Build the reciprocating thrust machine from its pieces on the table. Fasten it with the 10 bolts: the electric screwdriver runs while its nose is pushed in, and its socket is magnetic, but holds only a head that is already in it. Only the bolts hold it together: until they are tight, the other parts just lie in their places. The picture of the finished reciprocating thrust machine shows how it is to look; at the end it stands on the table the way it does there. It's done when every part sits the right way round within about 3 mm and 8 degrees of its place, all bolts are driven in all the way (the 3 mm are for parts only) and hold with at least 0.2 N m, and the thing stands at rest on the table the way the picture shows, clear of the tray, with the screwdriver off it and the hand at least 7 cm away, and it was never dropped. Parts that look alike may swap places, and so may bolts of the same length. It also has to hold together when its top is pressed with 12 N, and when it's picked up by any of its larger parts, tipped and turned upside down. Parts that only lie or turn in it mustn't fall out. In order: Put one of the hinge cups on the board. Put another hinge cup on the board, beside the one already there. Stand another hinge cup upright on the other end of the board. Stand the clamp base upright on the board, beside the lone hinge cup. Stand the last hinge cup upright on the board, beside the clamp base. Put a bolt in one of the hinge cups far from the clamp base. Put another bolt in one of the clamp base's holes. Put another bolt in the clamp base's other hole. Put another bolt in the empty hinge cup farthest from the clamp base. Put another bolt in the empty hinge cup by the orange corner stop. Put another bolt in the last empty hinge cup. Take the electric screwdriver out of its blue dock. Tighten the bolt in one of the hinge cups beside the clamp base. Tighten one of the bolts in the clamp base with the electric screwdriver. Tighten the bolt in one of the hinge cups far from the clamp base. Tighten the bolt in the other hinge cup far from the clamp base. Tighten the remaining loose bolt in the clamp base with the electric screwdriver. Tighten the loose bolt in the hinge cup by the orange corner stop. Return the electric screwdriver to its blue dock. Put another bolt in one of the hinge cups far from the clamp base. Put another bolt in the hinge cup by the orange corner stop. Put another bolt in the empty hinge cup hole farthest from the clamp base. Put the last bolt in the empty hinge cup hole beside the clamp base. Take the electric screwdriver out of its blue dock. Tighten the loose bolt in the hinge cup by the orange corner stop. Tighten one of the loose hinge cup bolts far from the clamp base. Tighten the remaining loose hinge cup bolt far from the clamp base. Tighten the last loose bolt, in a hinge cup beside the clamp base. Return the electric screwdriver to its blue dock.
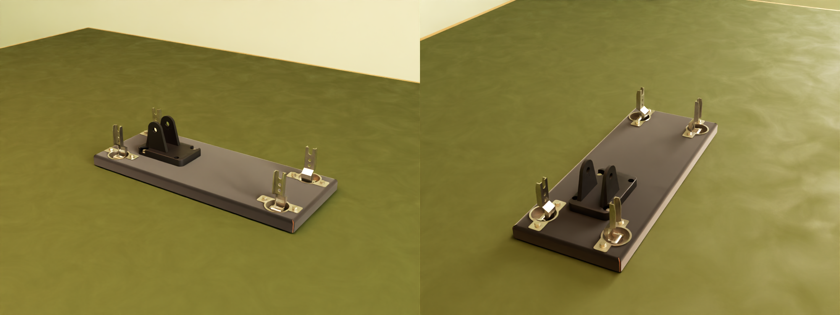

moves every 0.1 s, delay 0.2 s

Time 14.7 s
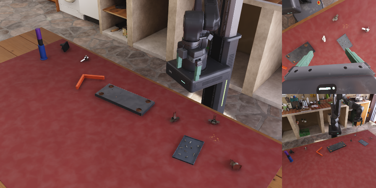C536 R552671521500600500550500413110e577575602

R500499501
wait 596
R501501501500499500497
R504505502500498500500
R508510502500496500488
R514517502500493500500
R520524502499490500485
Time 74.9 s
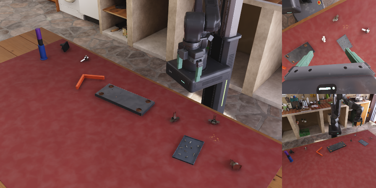C536 R554673521500600500553500415101e577575602

R525531503500488500500
R528536503500486500487
R530538503500485499500
R530537504500484499486
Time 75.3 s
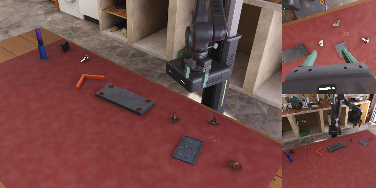C536 R563684522500600500565501424076e579576599

R530537504499484500500
R530537504499485500488
R530536504500485499500
R527533504500486499491
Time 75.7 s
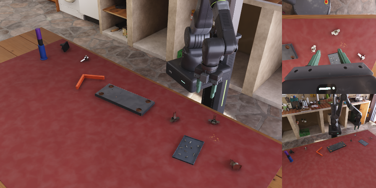C536 R578704523500600500583500444046e586580588

R523528504500488500500
R518522502499491500497
R512515502499494499500
R507509502500496499500
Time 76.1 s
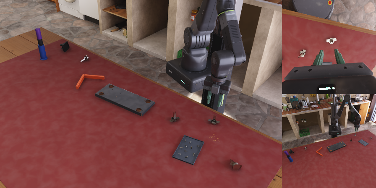C536 R588716524499600500591501459034e591583581

hold
hold
hold
hold
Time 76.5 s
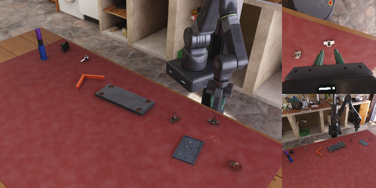C536 R591719524500600500593500464034e593585578

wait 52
R499500501500500500503
R499503501
R500508501499500500493
R500516500499499500500
R500522500500498500489
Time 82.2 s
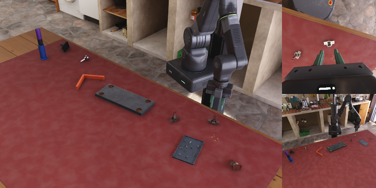C536 R591720524500600500593500463035e593586578

R500522500
R499519500
R499515501
R499512501
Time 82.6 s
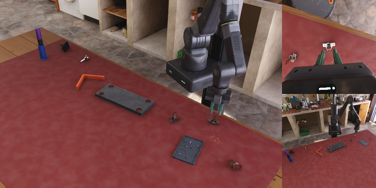C536 R591729524500600500594500465026e595590571

R500510501
R500507501
hold
hold
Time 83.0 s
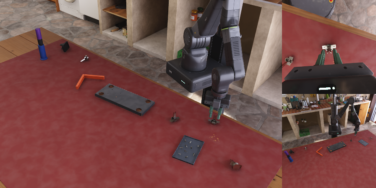C536 R591735524500600500594500465026e596593566

R500500500499500500474
hold
hold
R499499501
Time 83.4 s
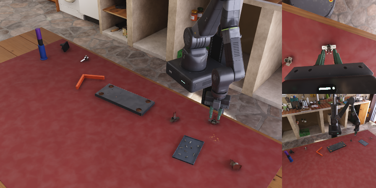C536 R591735524500600499594499465026e597594566

hold
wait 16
R500499501
R500495501
R499489501
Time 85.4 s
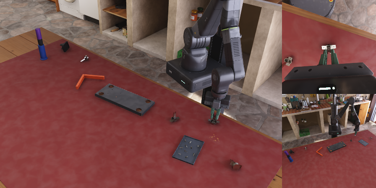C536 R591735524500600499594499465012e597594566

R498482501
R495476501
R488473503501501501500
R479472505501502501500
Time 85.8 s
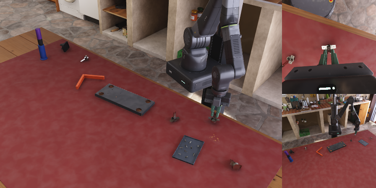C536 R590729524500600499594499465012e595589572

R469474507501502501500
R460478510502503502500
R454482511502504503500
R451484511501504503500
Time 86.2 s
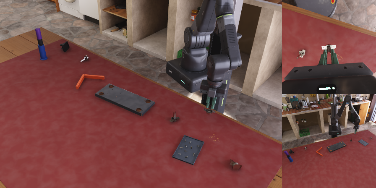C536 R582719526499600500593501463012e589585579

R451487512501504503500
R450489512502504503500
R450492511502504503500
R449495511501504504500
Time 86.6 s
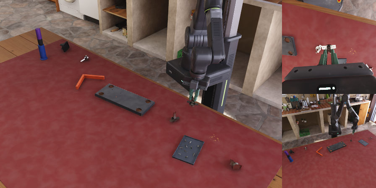C536 R561712531496600502590505457012e580581585

R449498512501504504500
R450500512501504503500
R450503511501504503500
R450506511502504503500
